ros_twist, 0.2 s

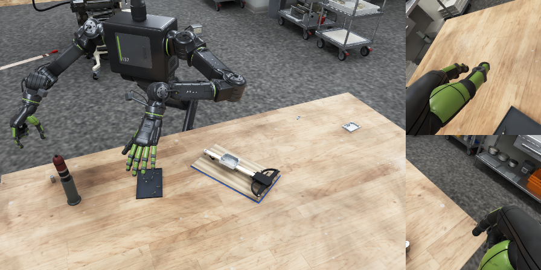R 567 -212 130, 15 27 -95, 89 -45 1, 45, tips 15 5 125, 15 86 125, 6 43 74, -10 40 66, -21 39 60. L 543 261 173, 0 0 -100, -100 0 0, 35, tips 69 -87 86, 32 -132 108, 6 -141 114, -21 -133 108, -47 -112 94. Base. Camera 1252 700 907, -75 -25 -62, -32 95 1

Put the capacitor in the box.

right_twist: {linear: {x: 0.081, y: 0.151, z: -0.139}, angular: {x: 0.90, y: -0.45, z: -0.06}}
right_gripper: {position: 0.029}
right_thumb: {thumb_x: 0.000, thumb_y: 0.045, thumb_z: 0.002}
right_index: {index_x: 0.000, index_y: -0.046, index_z: 0.002}
right_middle: {middle_x: 0.000, middle_y: 0.000, middle_z: 0.000}
right_ring: {ring_x: 0.000, ring_y: 0.000, ring_z: 0.000}
right_little: {little_x: 0.000, little_y: 0.000, little_z: 0.000}
left_twist: {linear: {x: 0.000, y: 0.000, z: 0.000}, angular: {x: 0.00, y: 0.00, z: 0.00}}
left_gripper: {position: 0.034}
left_thumb: {thumb_x: 0.000, thumb_y: 0.000, thumb_z: 0.000}
left_index: {index_x: 0.000, index_y: 0.000, index_z: 0.000}
left_middle: {middle_x: 0.000, middle_y: 0.000, middle_z: 0.000}
left_ring: {ring_x: 0.000, ring_y: 0.000, ring_z: 0.000}
left_little: {little_x: 0.000, little_y: 0.000, little_z: 0.000}
cmd_vel: {linear: {x: 0.000, y: 0.000}, angular: {z: 0.00}}
